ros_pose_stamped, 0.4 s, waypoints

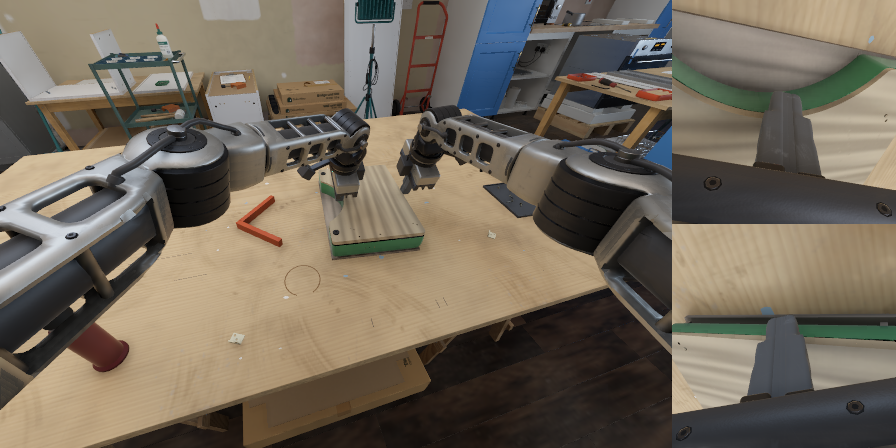R 694 -135 58, 35 10 -93, -90 -23 -36, 0. L 653 34 57, 36 9 -93, 90 24 37, 0. Base. Head 4 42. Camera 124 6 438, 74 5 -67, 7 -100 0
right_pose: {position: {x: 0.6936, y: -0.1353, z: 0.0579}, orientation: {x: -0.776, y: 0.604, z: -0.110, w: 0.147}}
right_gripper: {position: 0.0000}
left_pose: {position: {x: 0.6525, y: 0.0341, z: 0.0571}, orientation: {x: 0.600, y: 0.778, z: 0.148, w: 0.115}}
left_gripper: {position: 0.0000}
base: {forward: 0.0000, left: 0.0000, turn_left: 0.000}
head: {pan: 0.069, tilt: 0.732}

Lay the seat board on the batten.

right_pose: {position: {x: 0.6952, y: -0.1291, z: 0.0599}, orientation: {x: -0.779, y: 0.597, z: -0.098, w: 0.165}}
left_pose: {position: {x: 0.6547, y: 0.0323, z: 0.0611}, orientation: {x: 0.605, y: 0.773, z: 0.144, w: 0.129}}
head: {pan: 0.067, tilt: 0.733}
